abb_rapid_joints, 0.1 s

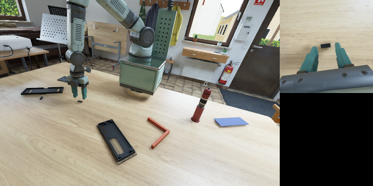R joints 36 51 1 121 -8 8 -40, 317 -256 44, 0 -1 -100, -22 98 -1, 44. Camera 804 249 458, -84 -25 -49, -35 93 12
MoveAbsJ [35.7,50.7,0.7,121.4,-8.3,7.8,-39.9], vmax, fine, tool0;
g_MoveTo 43.7;

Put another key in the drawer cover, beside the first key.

MoveAbsJ [36.3,51.2,0.5,121.0,-7.6,7.8,-39.2], vmax, fine, tool0;
